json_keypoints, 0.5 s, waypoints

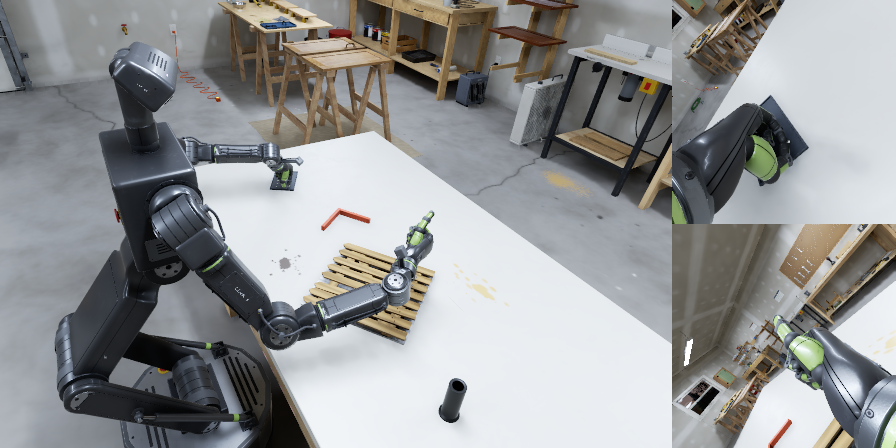R 619 -249 235, 25 96 11, 95 -27 14, 0, tips 68 93 79, 22 37 69, 6 32 58, -11 29 56, -27 37 69. L 543 417 1, 3 -3 -100, -66 -75 0, 0, tips 18 -40 106, 19 -53 107, 7 -44 67, -10 -41 60, -21 -41 54. Base. Camera -55 -1004 942, 41 70 -59, 88 -48 4
{"right": {"points": [589.3, -364.0, 222.1, 609.9, -246.0, 233.8, 629.0, -251.3, 236.6], "thumb": [68.1, 93.3, 79.2], "index": [21.6, 36.7, 68.6], "middle": [5.5, 31.5, 58.5], "ring": [-11.4, 28.9, 55.6], "little": [-27.5, 36.7, 68.8]}, "left": {"points": [539.6, 420.9, 120.5, 536.6, 409.7, 0.6, 549.9, 424.6, 0.6], "thumb": [17.8, -39.7, 105.9], "index": [19.4, -52.9, 107.5], "middle": [6.7, -44.1, 67.0], "ring": [-9.6, -41.0, 59.8], "little": [-21.4, -40.6, 53.8]}, "base": [0.0, 0.0, 0.000]}

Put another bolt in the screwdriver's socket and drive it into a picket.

{"right": {"points": [589.1, -363.7, 223.3, 609.6, -245.6, 234.3, 628.9, -250.9, 237.2], "thumb": [64.7, 95.2, 79.4], "index": [21.8, 38.2, 64.0], "middle": [5.4, 35.7, 56.1], "ring": [-11.2, 31.4, 52.3], "little": [-27.6, 37.7, 66.4]}, "left": {"points": [539.5, 421.0, 128.1, 536.4, 409.7, 8.3, 550.0, 424.9, 8.2], "thumb": [17.8, -40.6, 105.7], "index": [19.4, -50.9, 106.5], "middle": [6.7, -44.1, 68.4], "ring": [-9.6, -41.0, 60.8], "little": [-21.4, -40.5, 55.4]}, "base": [0.0, 0.1, 0.000]}
